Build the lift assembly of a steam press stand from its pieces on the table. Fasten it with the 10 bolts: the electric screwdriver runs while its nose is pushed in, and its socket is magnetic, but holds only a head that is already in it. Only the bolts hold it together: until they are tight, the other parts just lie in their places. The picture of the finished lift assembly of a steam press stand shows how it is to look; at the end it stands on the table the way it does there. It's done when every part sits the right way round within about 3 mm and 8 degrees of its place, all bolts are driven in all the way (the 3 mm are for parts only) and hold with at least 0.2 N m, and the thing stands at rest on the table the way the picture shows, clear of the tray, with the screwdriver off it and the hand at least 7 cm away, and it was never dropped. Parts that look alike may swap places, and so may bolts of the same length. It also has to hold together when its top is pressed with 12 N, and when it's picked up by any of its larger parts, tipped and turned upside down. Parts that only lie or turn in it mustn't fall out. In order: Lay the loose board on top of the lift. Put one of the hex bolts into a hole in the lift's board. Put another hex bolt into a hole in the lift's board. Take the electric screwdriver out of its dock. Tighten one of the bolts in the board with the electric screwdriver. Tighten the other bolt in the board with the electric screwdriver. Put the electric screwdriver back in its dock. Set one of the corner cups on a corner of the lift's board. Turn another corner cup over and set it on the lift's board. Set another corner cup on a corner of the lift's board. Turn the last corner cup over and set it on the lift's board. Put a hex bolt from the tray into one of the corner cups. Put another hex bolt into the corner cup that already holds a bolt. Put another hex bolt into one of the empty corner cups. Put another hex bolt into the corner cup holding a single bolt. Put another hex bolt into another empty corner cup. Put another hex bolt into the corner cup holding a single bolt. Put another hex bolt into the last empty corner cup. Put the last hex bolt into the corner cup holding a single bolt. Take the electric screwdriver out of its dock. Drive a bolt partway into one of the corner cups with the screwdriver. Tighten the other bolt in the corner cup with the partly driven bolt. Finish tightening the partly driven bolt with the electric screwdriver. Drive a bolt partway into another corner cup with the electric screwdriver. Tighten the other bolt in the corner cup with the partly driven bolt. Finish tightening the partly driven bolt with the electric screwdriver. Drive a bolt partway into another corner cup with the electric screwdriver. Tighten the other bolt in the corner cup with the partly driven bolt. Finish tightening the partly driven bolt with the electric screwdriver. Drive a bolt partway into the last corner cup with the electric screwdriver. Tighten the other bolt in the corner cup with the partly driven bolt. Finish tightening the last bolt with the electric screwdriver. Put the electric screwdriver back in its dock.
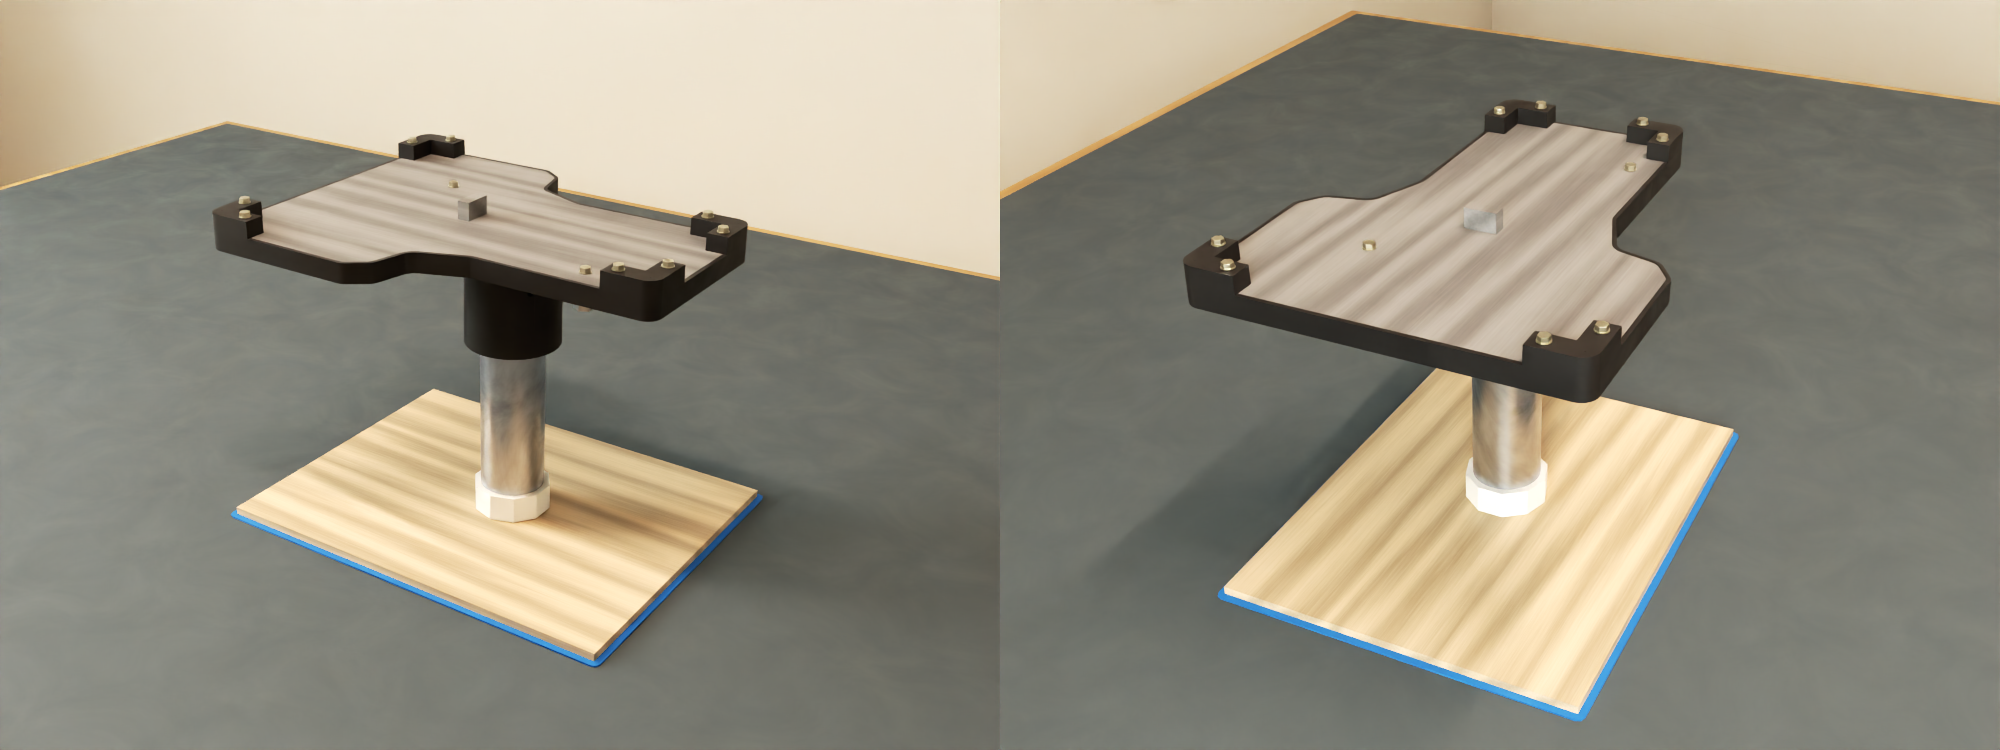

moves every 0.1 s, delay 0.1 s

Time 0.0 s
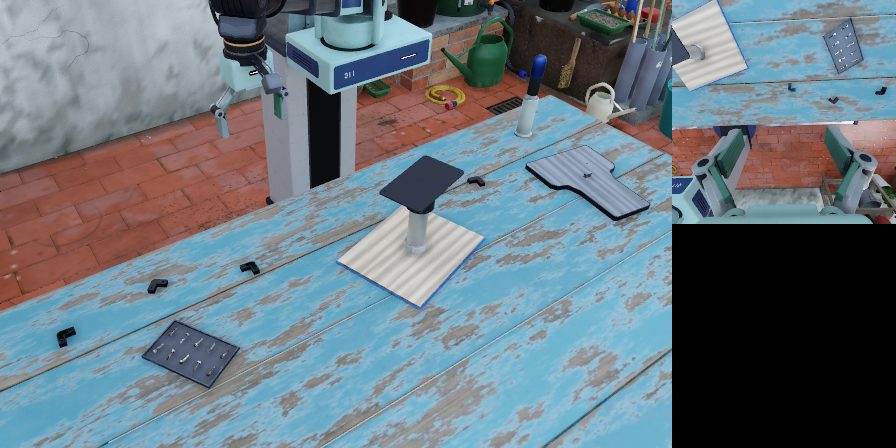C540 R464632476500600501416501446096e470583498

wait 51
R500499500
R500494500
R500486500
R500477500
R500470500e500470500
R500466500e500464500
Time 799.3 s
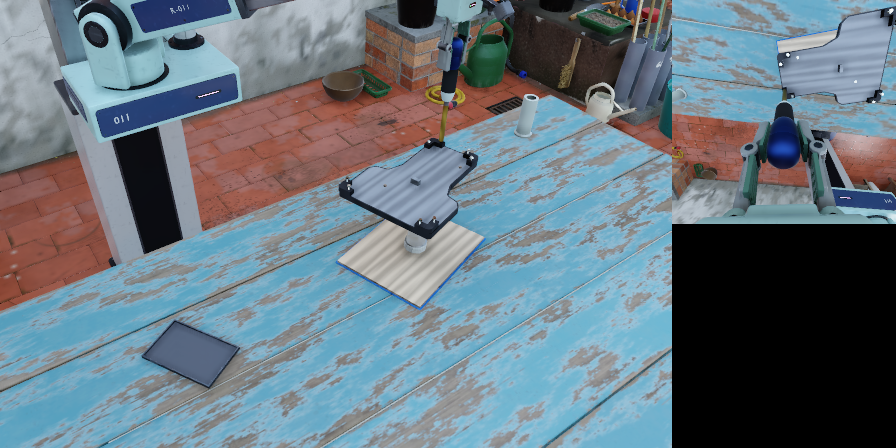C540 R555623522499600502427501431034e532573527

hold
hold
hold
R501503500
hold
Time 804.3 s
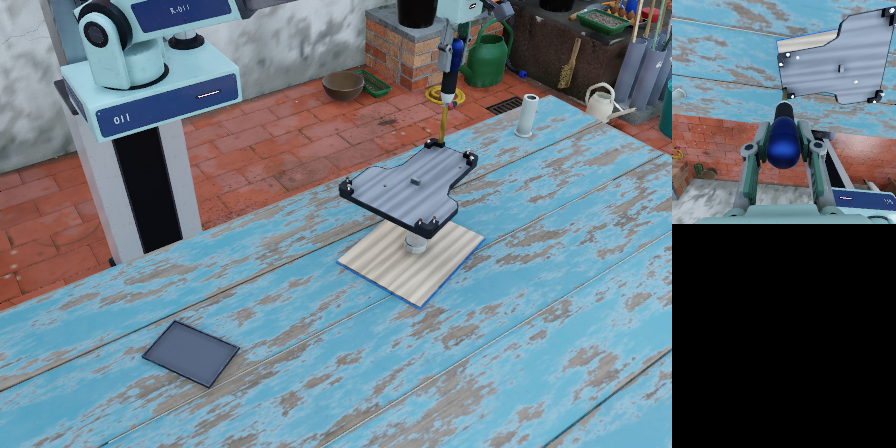C540 R555623522499600502427501431034e532574527

R500493500
R498491500
R495491497
R492492494
R489494492
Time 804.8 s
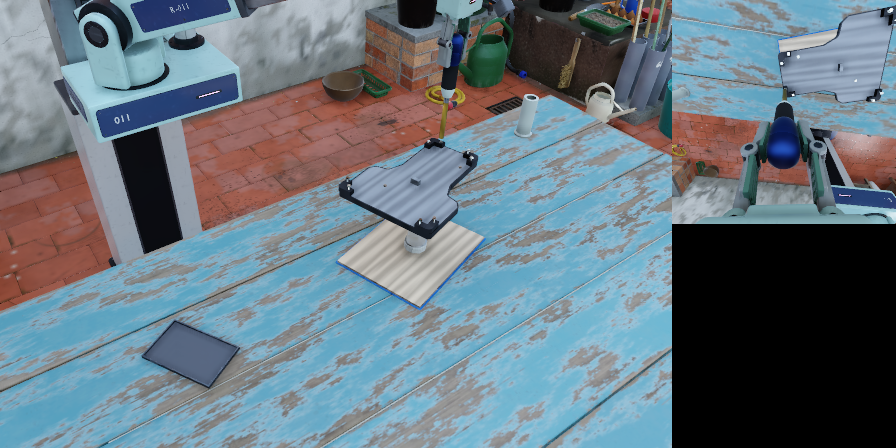C540 R554621522499600504427502431034e532571526

R489498492
R492500494
hold
R498500499
hold
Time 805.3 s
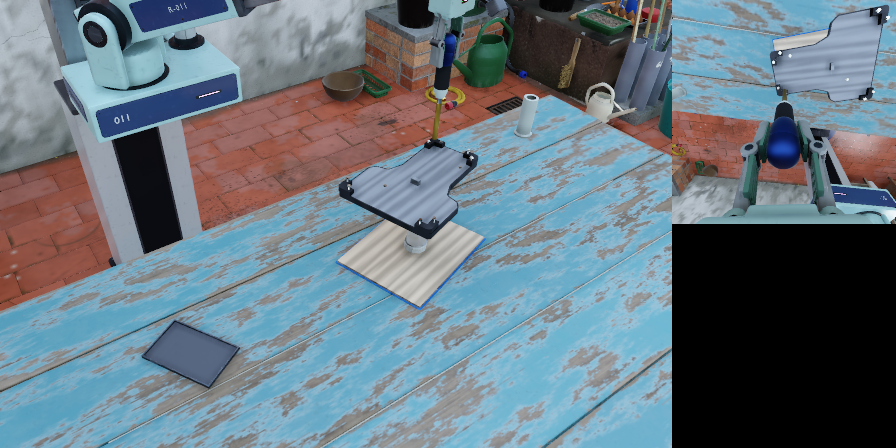C540 R551620519499600504427502431034e528571523

R500500500499501500500
R500499500
hold
hold
hold
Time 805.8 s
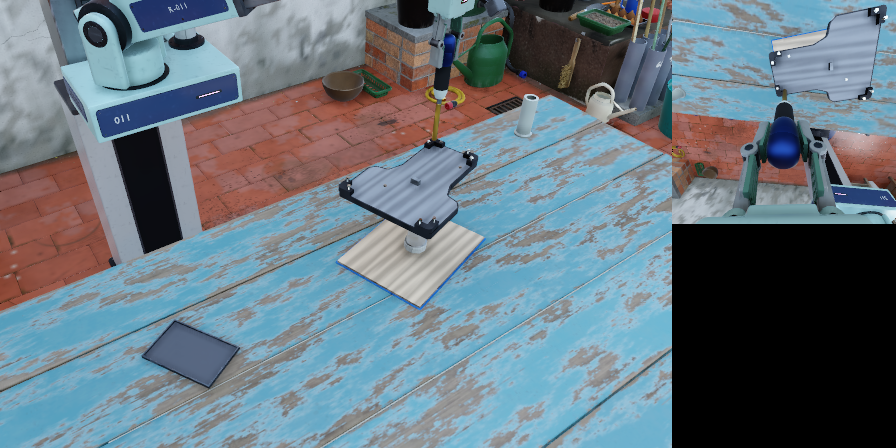C540 R550620519499600503427501432034e528571524

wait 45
R499499501
R498500502
R497501503
R495502504
R495502504
R495502504
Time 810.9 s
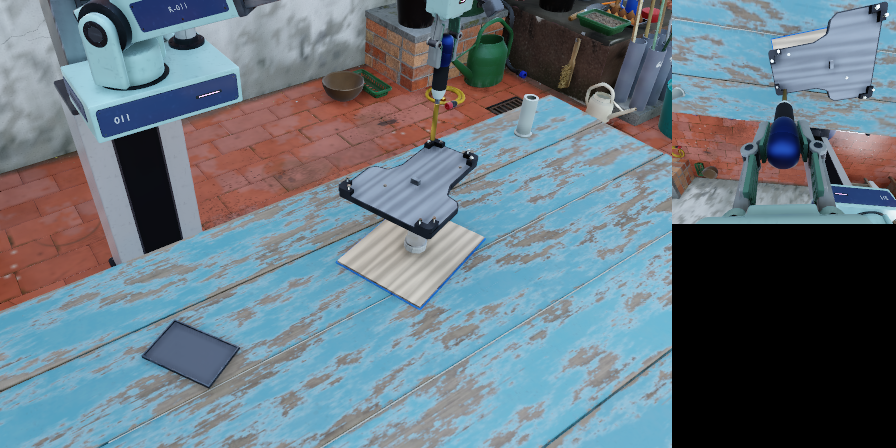C540 R549620520499600503427501432034e527571525

hold
R498501501
hold
hold
hold
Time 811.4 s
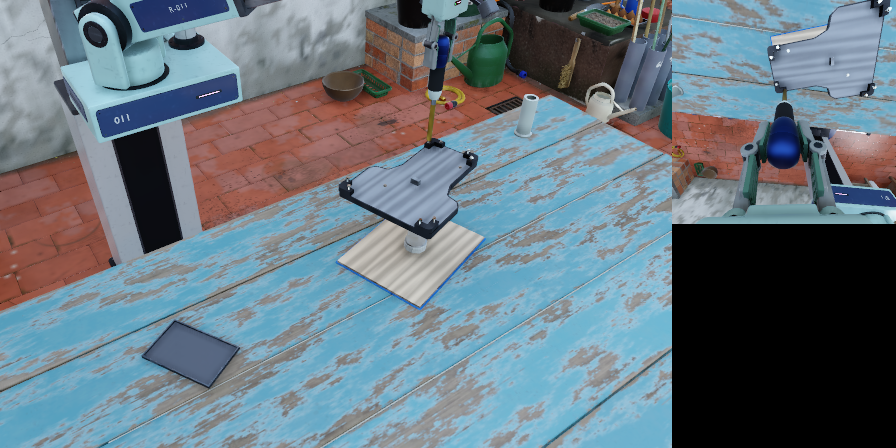C540 R548621521499600503427501432034e525572526

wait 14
R500499501
R500499502
R501499503
hold
hold
hold
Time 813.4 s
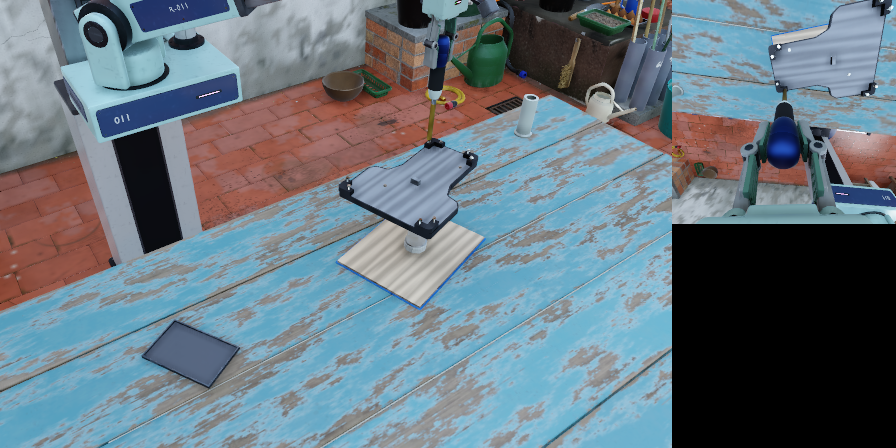C540 R548621522499600503427501432034e526572526

hold
hold
hold
hold
hold
hold
hold
hold
hold
hold
hold
hold
hold
R500499499
hold
R499499498
R499499499
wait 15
R501500500
R500501501
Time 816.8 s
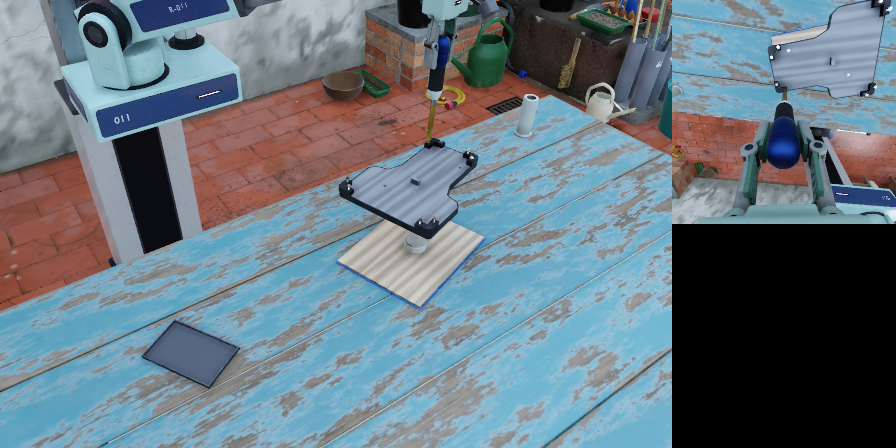C540 R548621521499600503427501432034e525572526

R500501501
R500501501
R500501500
R500502500
hold
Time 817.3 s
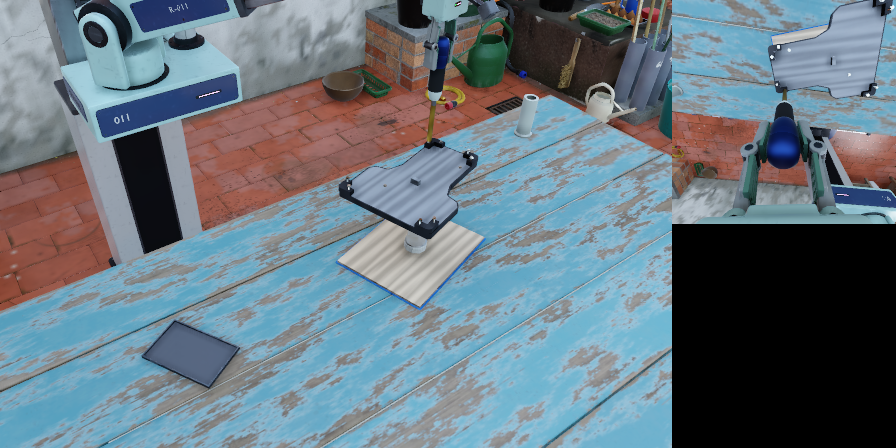C540 R548622521499600503427501432034e526573526

R500503499
R500503500
R500504500
hold
R500504500
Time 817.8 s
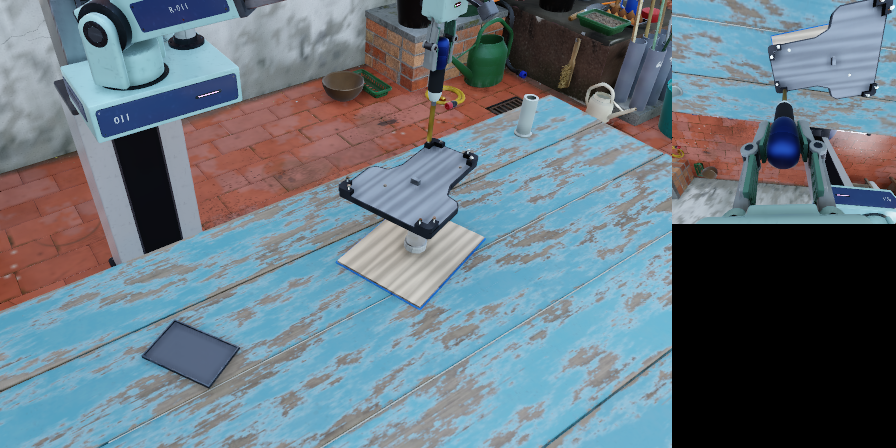C540 R548622521499600503427501432034e526573526

hold
hold
hold
hold
R500503500
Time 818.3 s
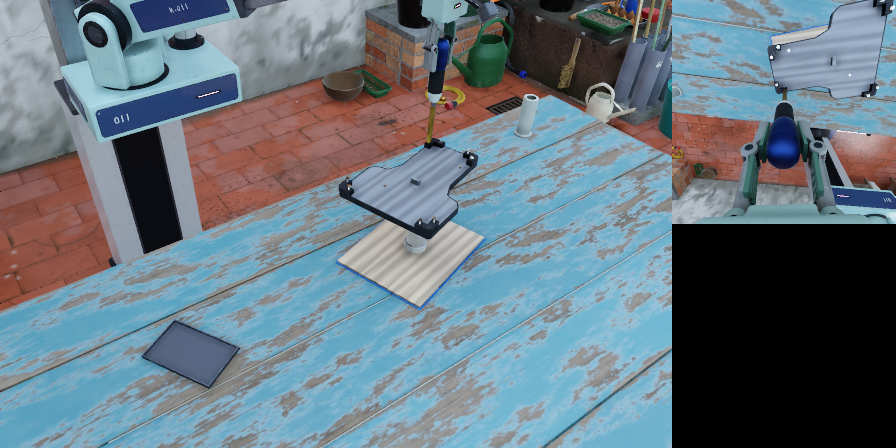C540 R548623521499600503427501432034e525574526

hold
hold
hold
R500503500
hold
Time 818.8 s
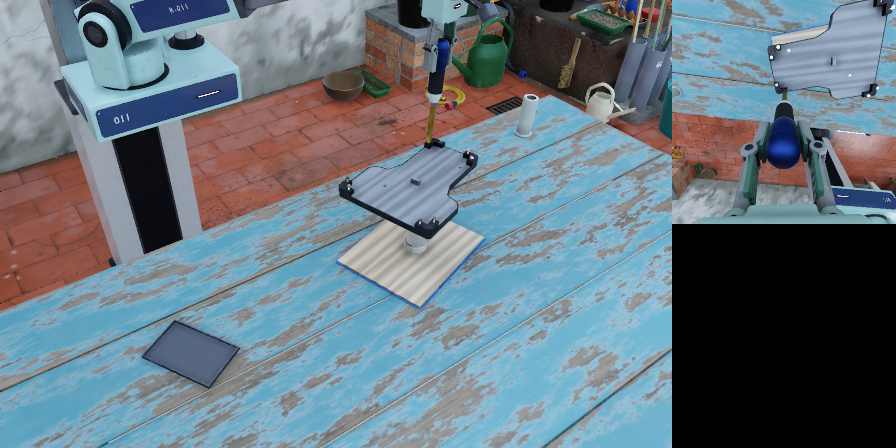C540 R548623521499600503427501432034e525574526

hold
hold
hold
hold
hold
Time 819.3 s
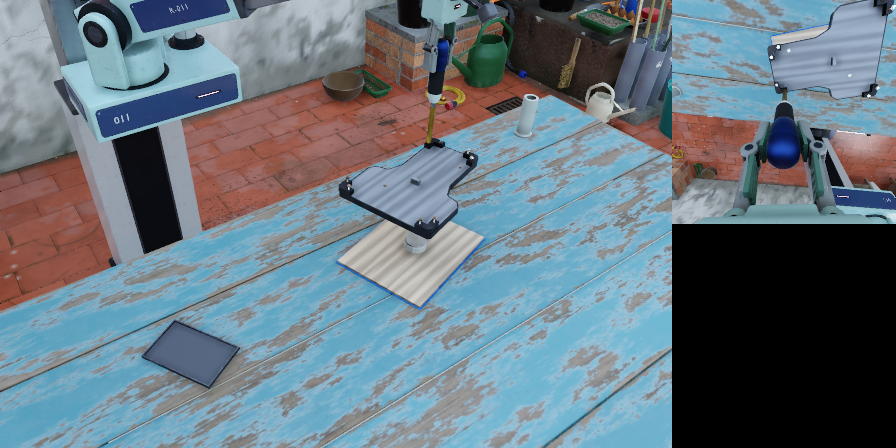C540 R548623521499600503427501432034e525574526

hold
hold
hold
hold
hold
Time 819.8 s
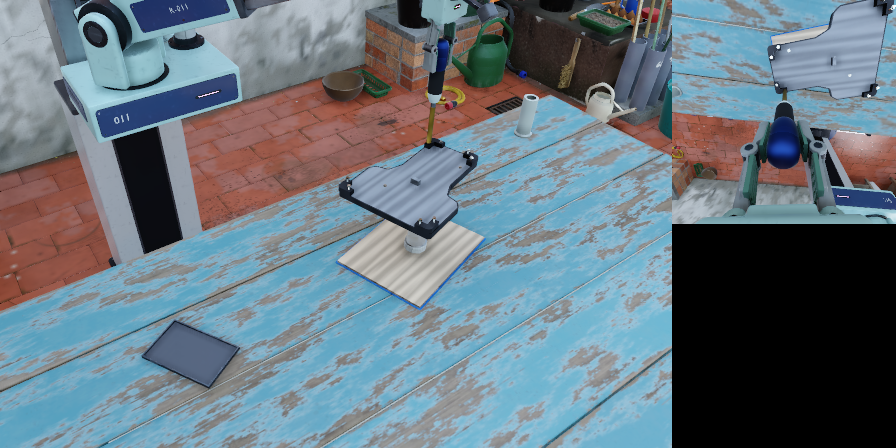C540 R548623521499600503427501432034e525574526

R500503500
hold
hold
R500503500
hold
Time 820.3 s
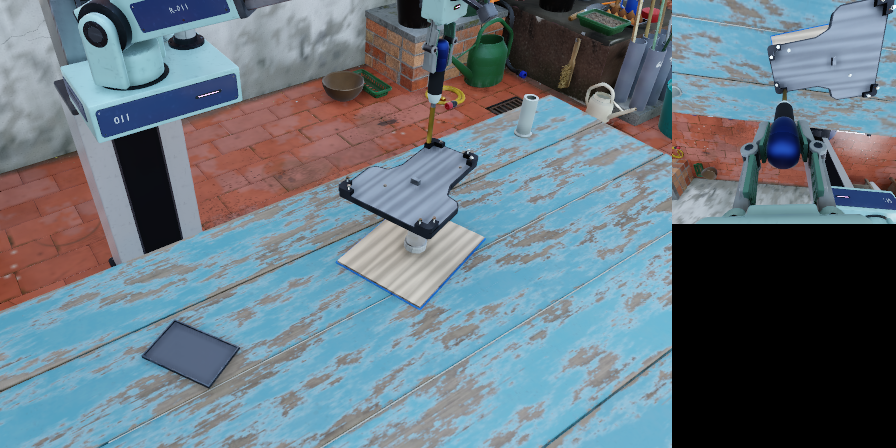C540 R548623521499600503427501432034e525574526

R500504500
hold
hold
hold
hold
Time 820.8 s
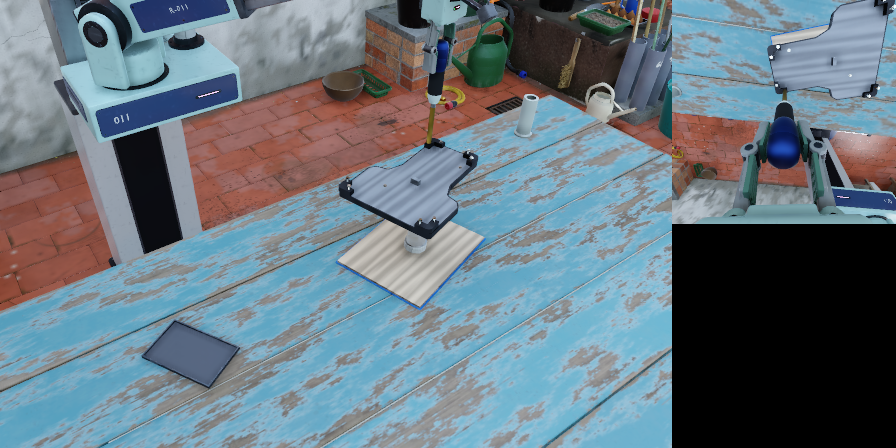C540 R548624521499600503427501432034e525574526

R500504500
hold
hold
hold
hold
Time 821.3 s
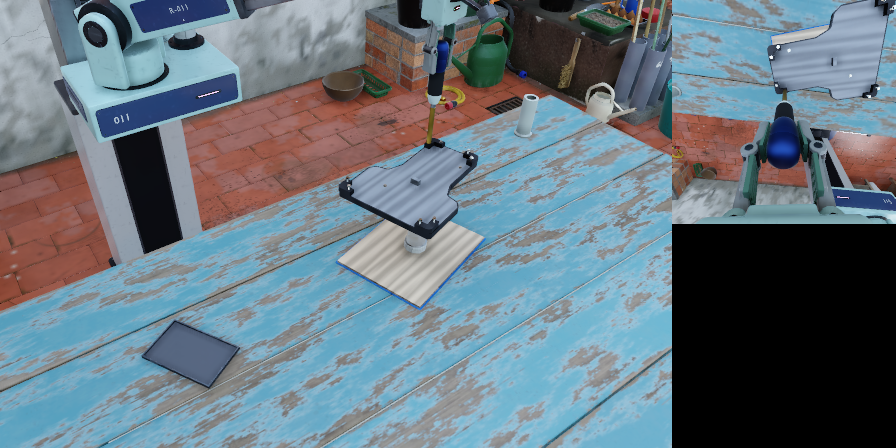C540 R548624521499600503427501432034e525575526

hold
hold
hold
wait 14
R500501500
R500498500
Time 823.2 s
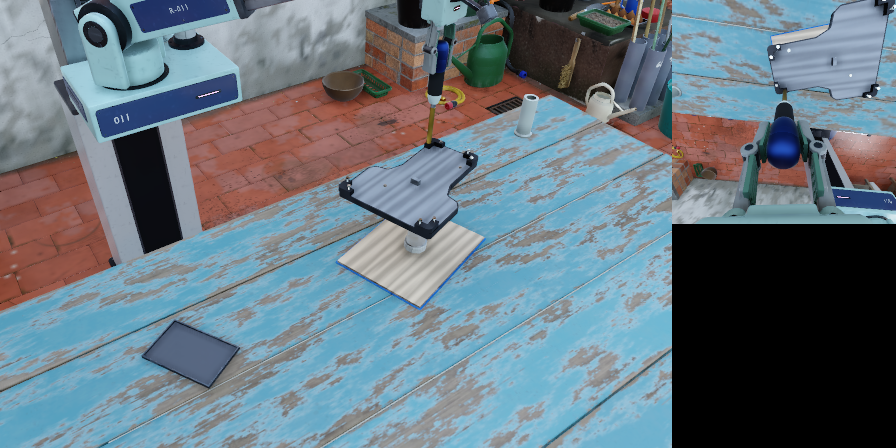C540 R548624521499600503427501432034e525575526

R501495500
R501494499
R500493499
R499492499
R494492495
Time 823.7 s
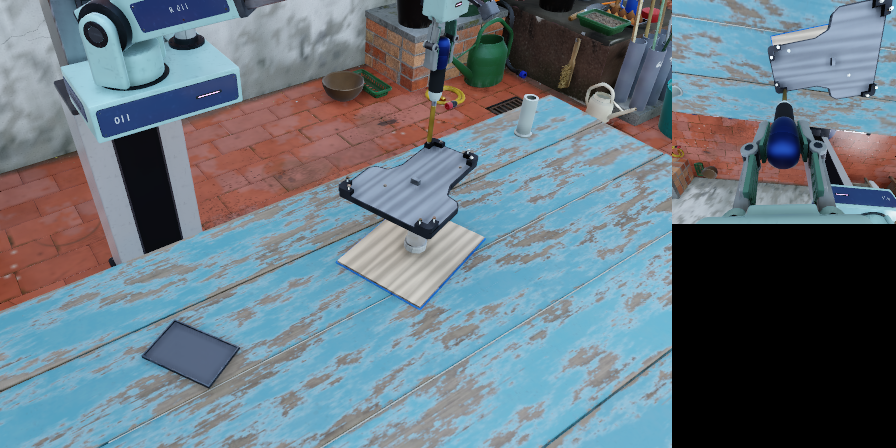C540 R548622521499600503427501432034e526573526

R488491489
R477491478500499500500
R468493468
R461495459
R457496454
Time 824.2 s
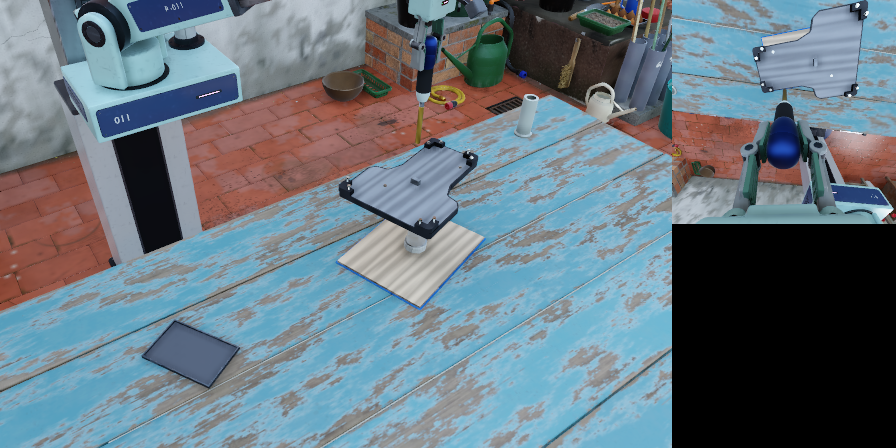C540 R539619512499600503427502431034e519570520

R455498452
R454500452
R455501453
R458501454
R463501459
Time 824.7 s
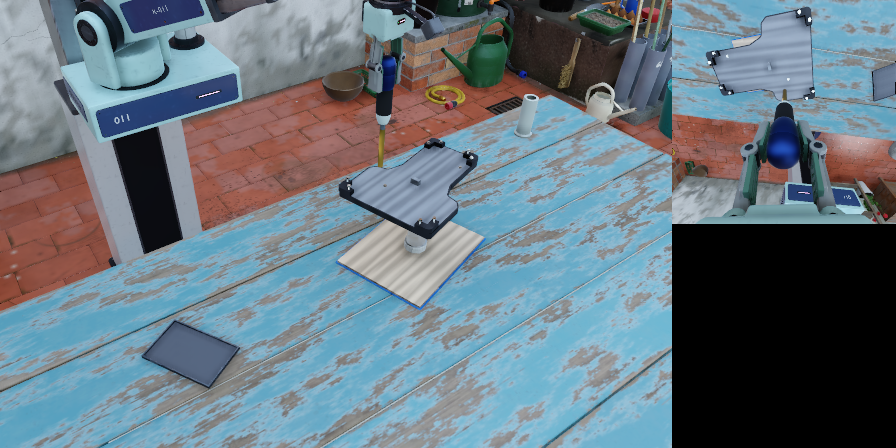C540 R519618490499600503427502431034e500570502

R469501466
R479500477
R488499487
hold
hold
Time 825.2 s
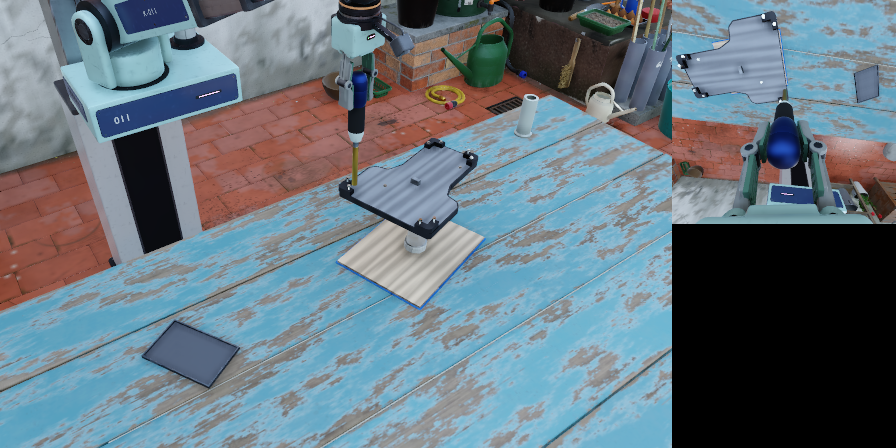C540 R508619478499600503427502431034e489571490

hold
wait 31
R499499501
R497499502
R496501503
R495502505
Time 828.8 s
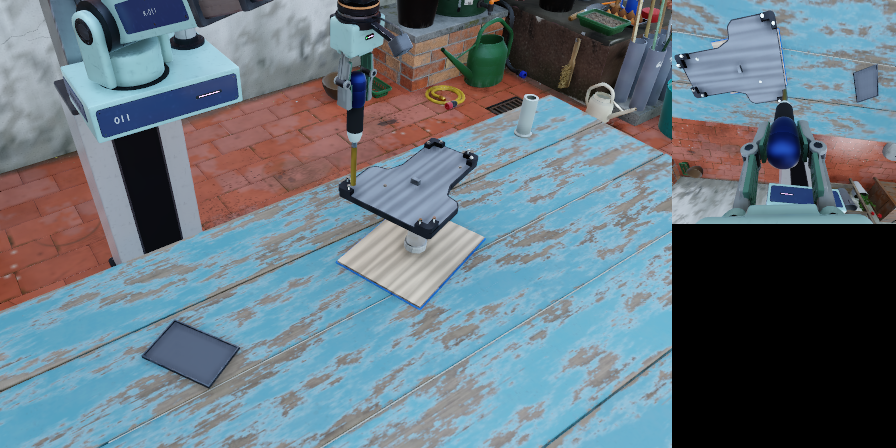C540 R507619479499600503427501431034e489571490

R496503505
R497503504
R499502502
R500501501
hold
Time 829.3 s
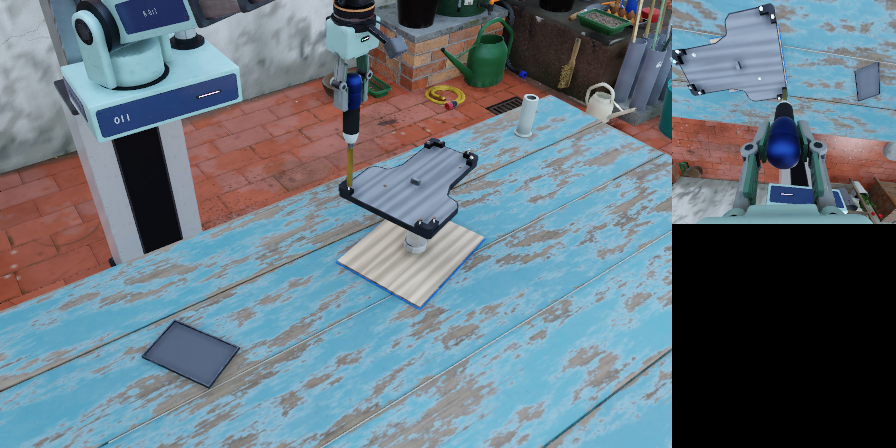C540 R506621480499600503427501431034e487572492

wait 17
R499499500
hold
R499498501
hold
hold
hold
hold
hold
hold
hold
hold
hold
hold
hold
hold
hold
hold
R499499500
R499499499
R498499499
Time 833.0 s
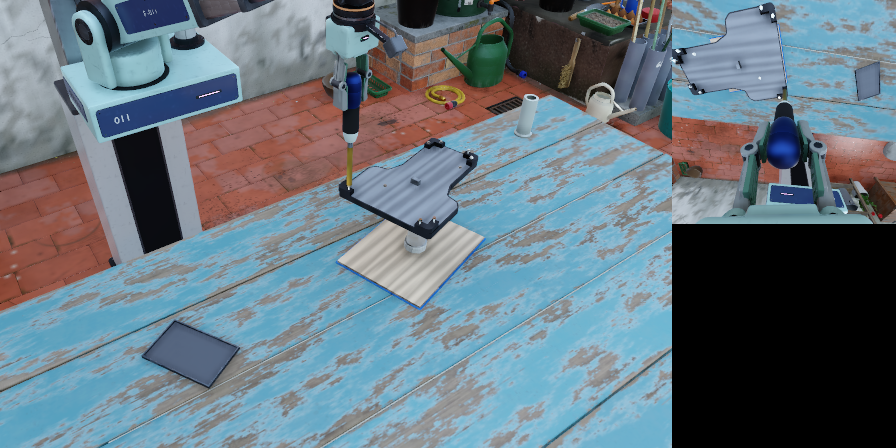C540 R506620481499600503427501431034e487572492

hold
hold
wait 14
R501499501
hold
hold
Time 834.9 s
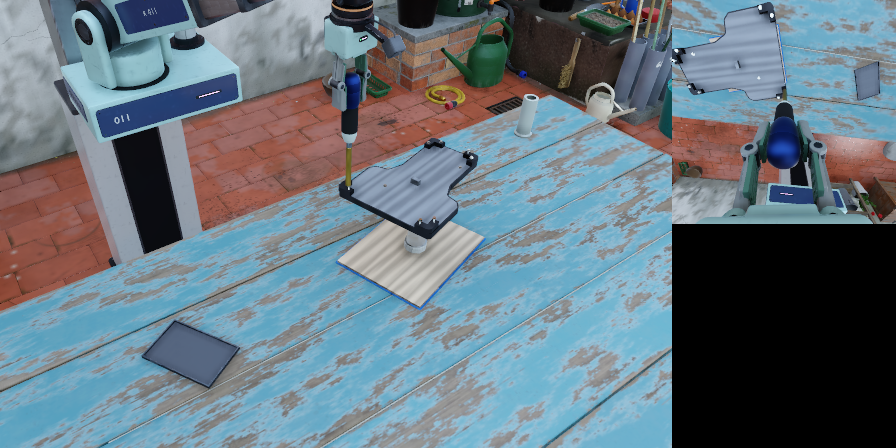C540 R505620480499600503427501431034e486572492

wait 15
R500500500
hold
hold
R500500500
R500501500
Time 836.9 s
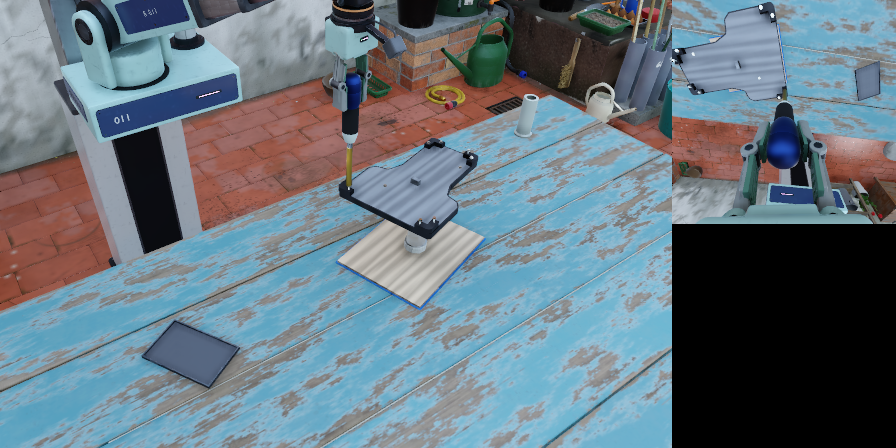C540 R505621481499600503427501431034e487573492

hold
R500501501
hold
R500501500
R500502500
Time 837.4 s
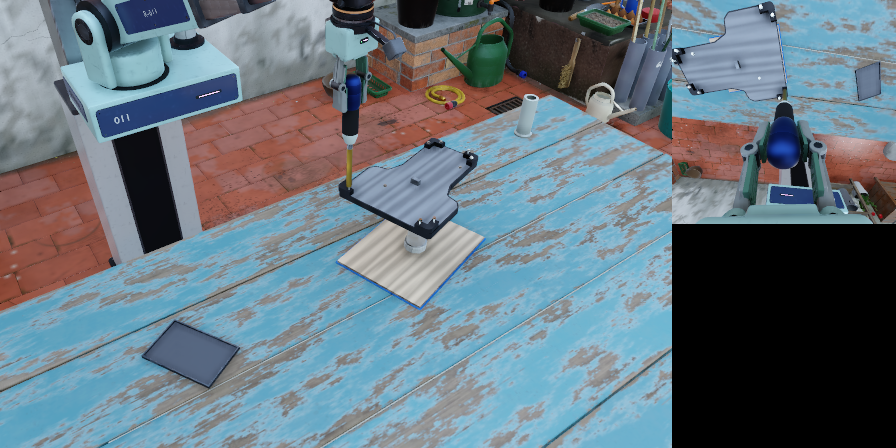C540 R505621481499600503427501431034e487573492

hold
R500503500
hold
hold
hold
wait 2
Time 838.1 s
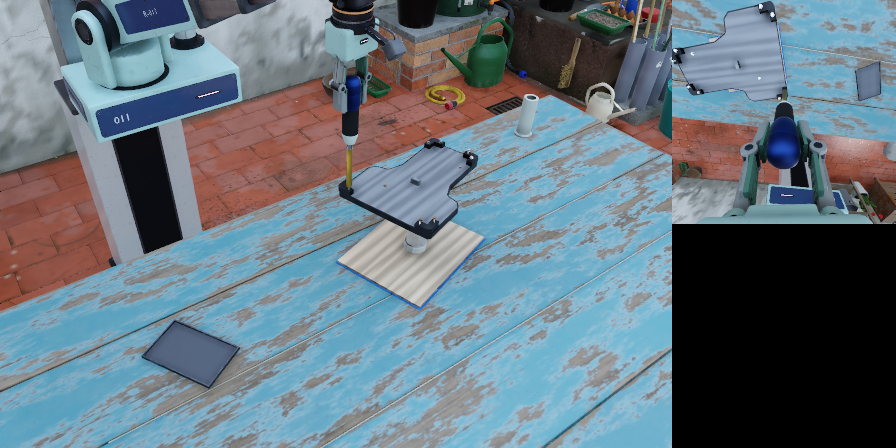C540 R505622481499600503427501431034e487573492

hold
hold
hold
hold
hold
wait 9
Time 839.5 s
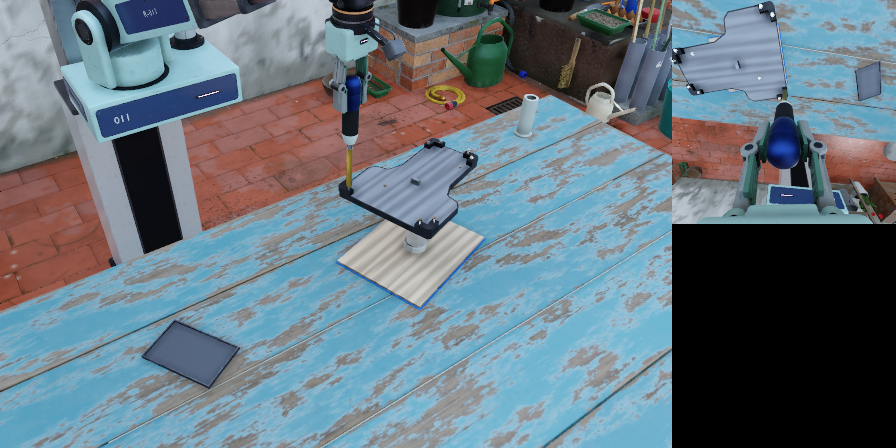C540 R505622481499600503427501431034e487573492

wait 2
R499501500
R499500500
R500499500
R500499500
R500498500
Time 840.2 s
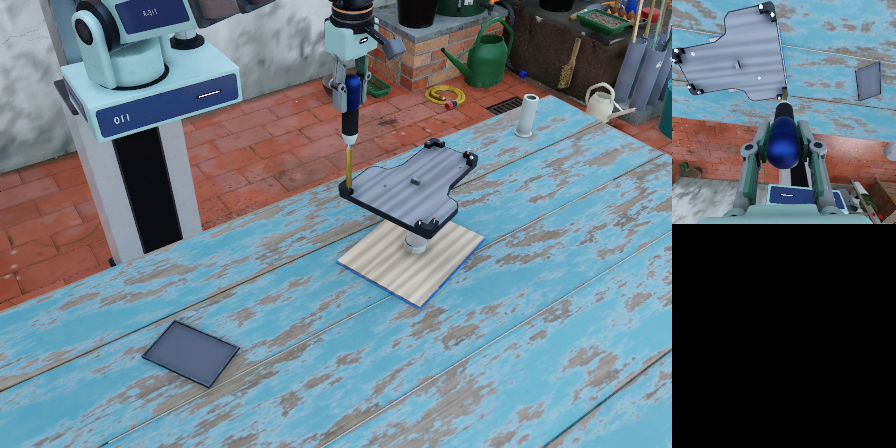C540 R505621481499600503427501431034e486573492

R499498500
hold
R500499499
R501500499
R501500499
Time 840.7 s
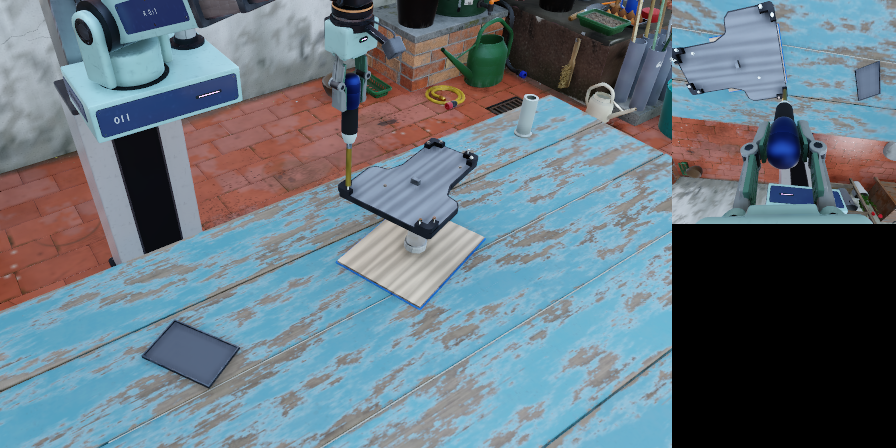C540 R505621481499600503427501431034e486573492

R501500499
R501500499
hold
hold
hold
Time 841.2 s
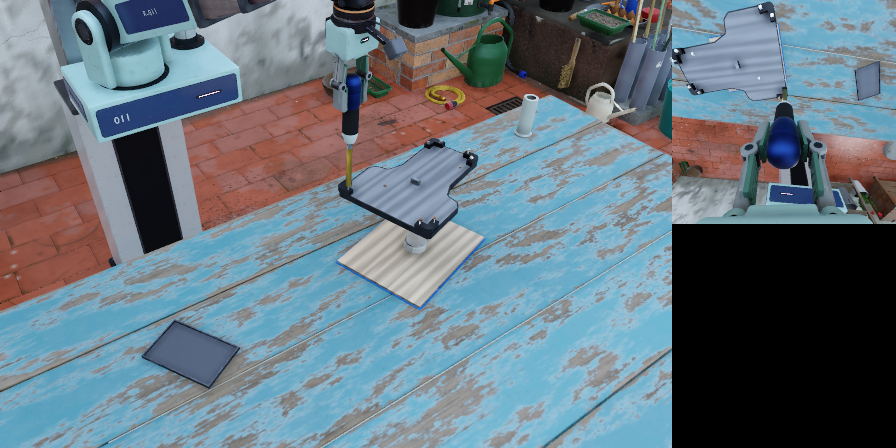C540 R505621480499600503427501431034e487573492

hold
hold
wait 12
R502501499
hold
R502502499
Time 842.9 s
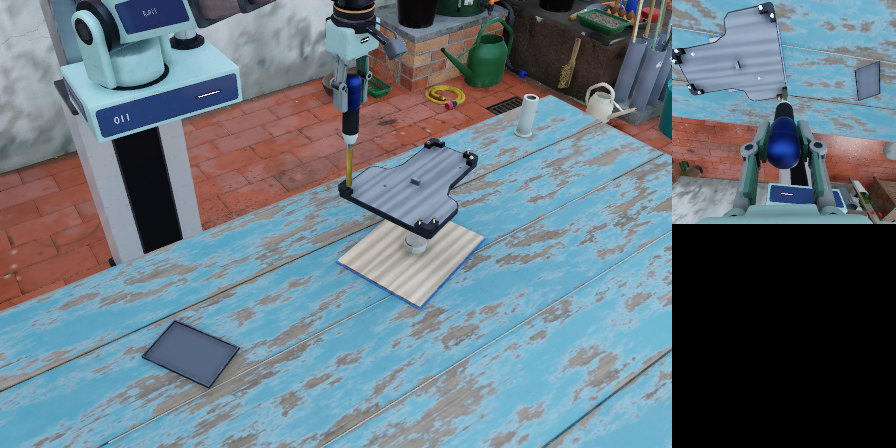C540 R506621480498600503427501431034e487573492

R501503499
hold
R501504499
R500503500
hold
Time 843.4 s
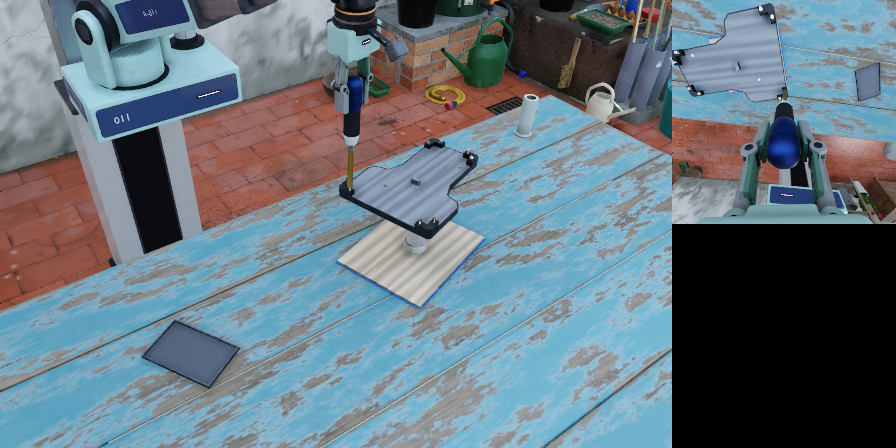C540 R506622480499600503427501431034e488573491

R501503500
hold
R501503501
hold
R501502501
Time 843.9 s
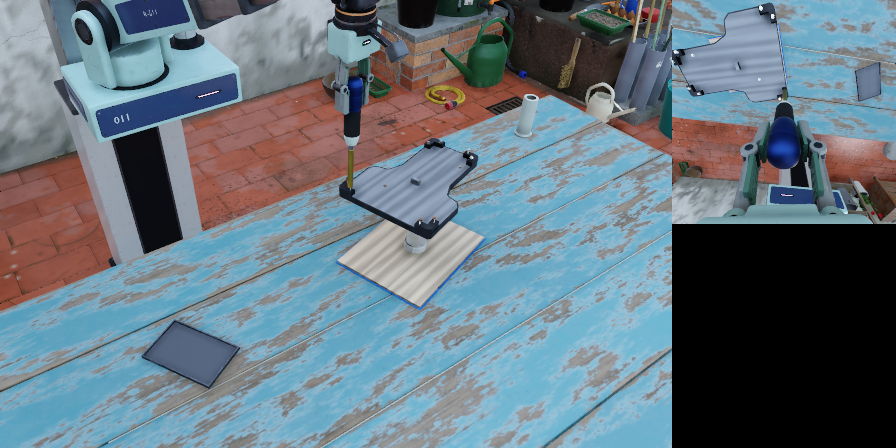C540 R506622480499600503427501431034e488574492

R500502501
hold
R499502500
hold
R499503499
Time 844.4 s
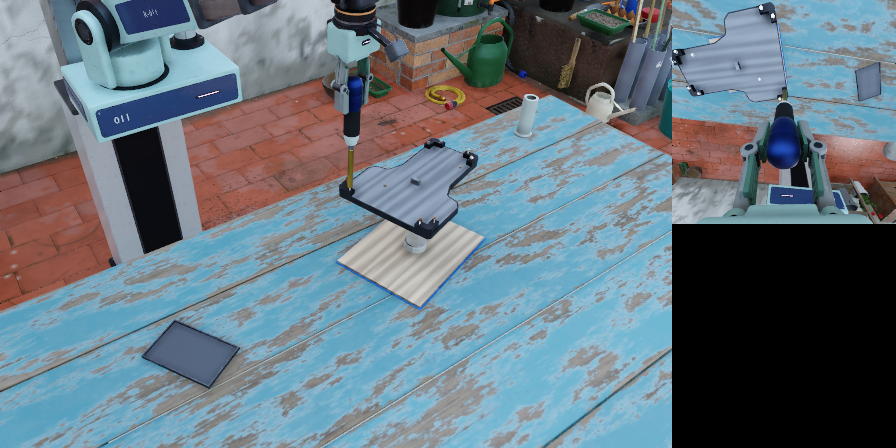C540 R506622480499600503427501431034e488574492

R500503499
hold
R501503499
hold
R500503500
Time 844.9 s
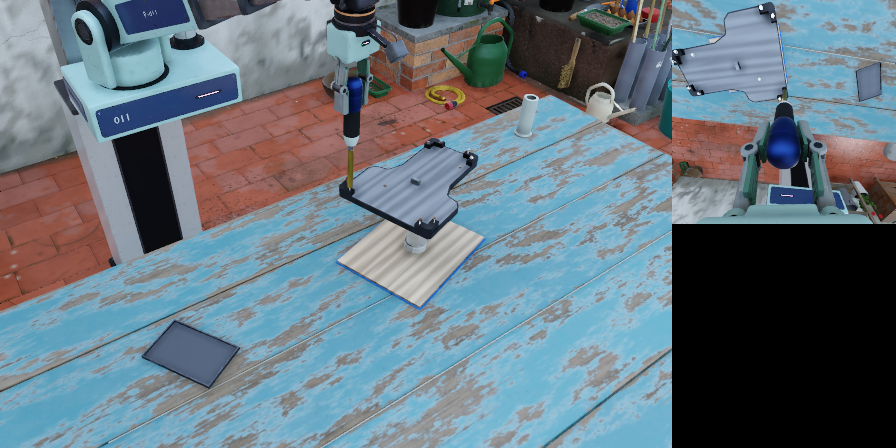C540 R506622480499600503427501431034e487574492

hold
hold
R500503500
hold
R500504500
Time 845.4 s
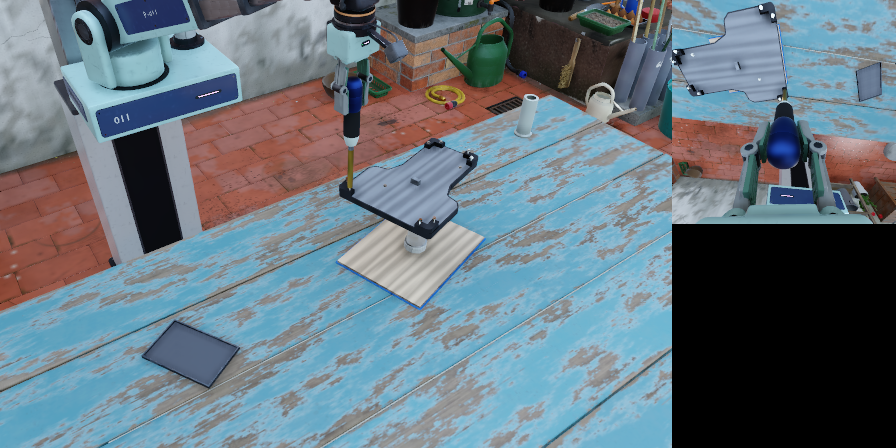C540 R506622480499600503427501431034e487574492

hold
hold
hold
hold
hold
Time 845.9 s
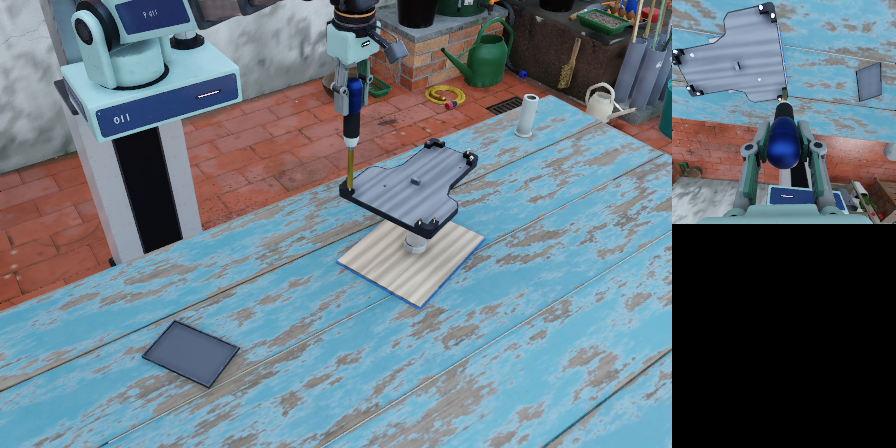C540 R506622480499600503427501431034e487574492

hold
hold
hold
R500503499
hold
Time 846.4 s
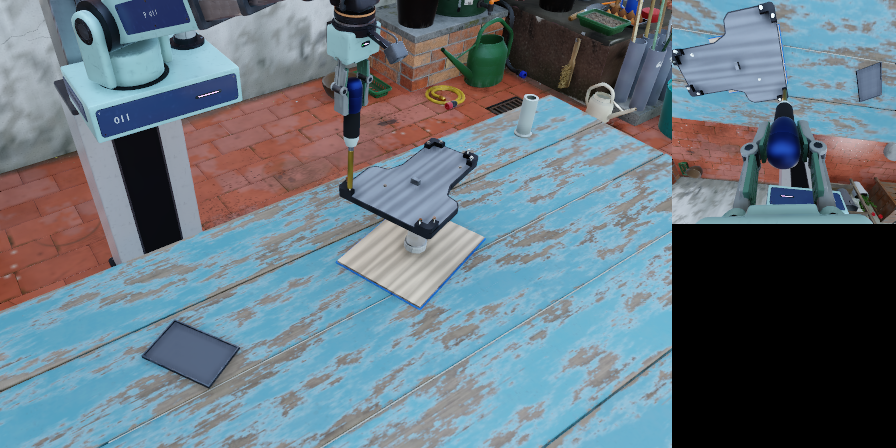C540 R506623480499600503427501431034e487574492

R500504499
hold
hold
hold
hold
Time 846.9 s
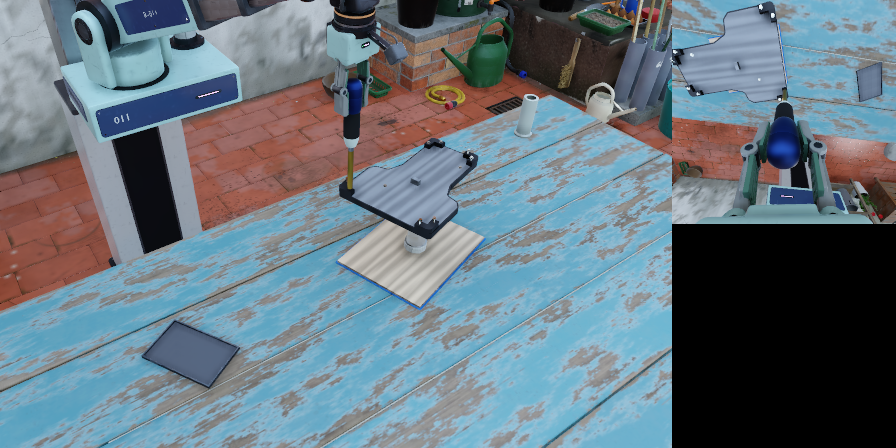C540 R506623480499600503427502431034e487574492

hold
hold
hold
hold
hold
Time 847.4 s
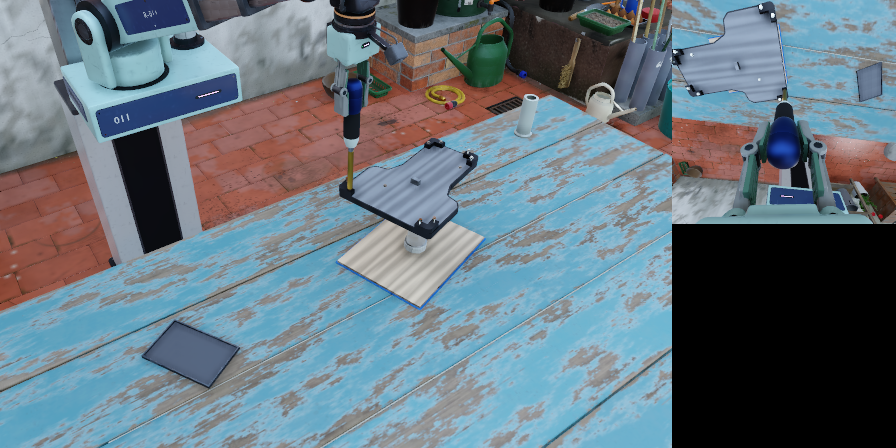C540 R506623480499600503427502431034e487575491

hold
hold
hold
hold
hold
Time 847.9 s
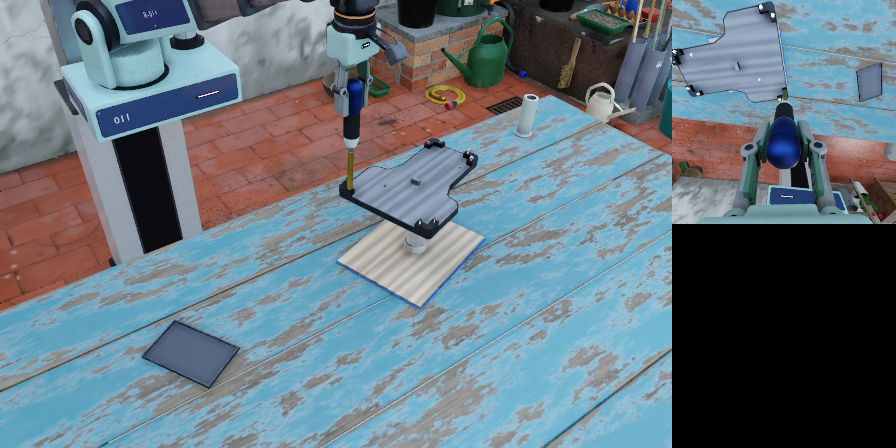C540 R506623480499600503427502431034e487575492

hold
hold
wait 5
R500502500
R500500500
R500497500
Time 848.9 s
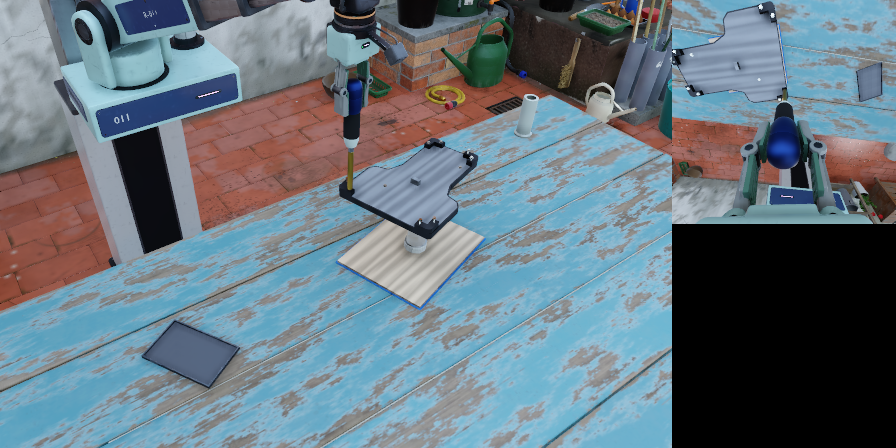C540 R506623480499600503427502431034e487575492

R500494499
R500492499
R500491500
R500493502
R501494505
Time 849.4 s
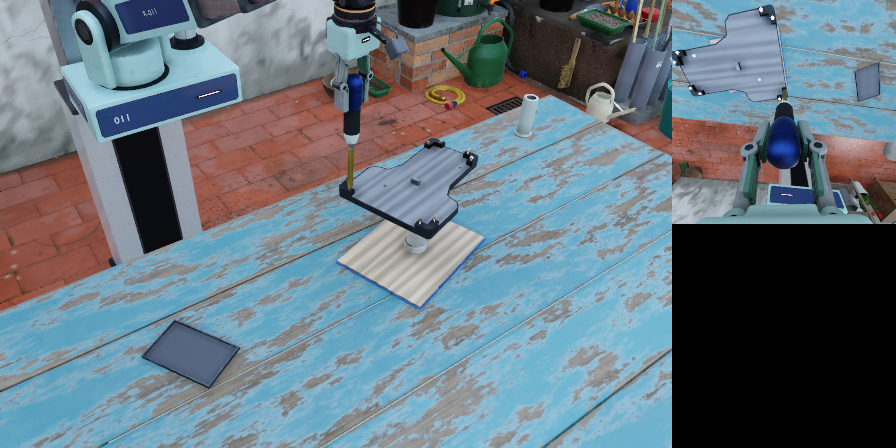C540 R506620480499600503427501431034e487573492

R501494508
R502495511
R503497512
R502499509
hold
